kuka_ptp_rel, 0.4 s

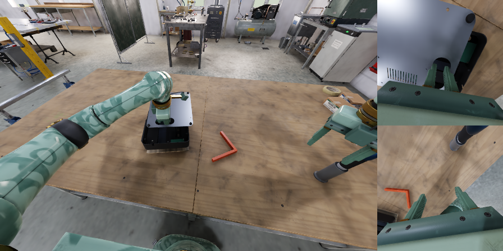R joints 99 75 -78 118 138 -124 -53, 424 -358 224, 0 0 -100, -64 -77 0, 72. L joints 73 29 -59 96 103 -130 -157, 560 165 128, 17 4 -98, -96 -22 -18, 18. Torso joints 262. Base. Head 8 47. Camera 177 11 536, 67 10 -74, 14 -99 0

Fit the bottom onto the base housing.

R: PTP_REL {A1 0.03, A2 0.01, A3 0.00, A4 0.06, A5 0.03, A6 -0.02, A7 0.06}
L: PTP_REL {A1 -1.27, A2 1.47, A3 -0.47, A4 3.21, A5 -1.29, A6 0.32, A7 1.26}
L: GRIP(40.0)
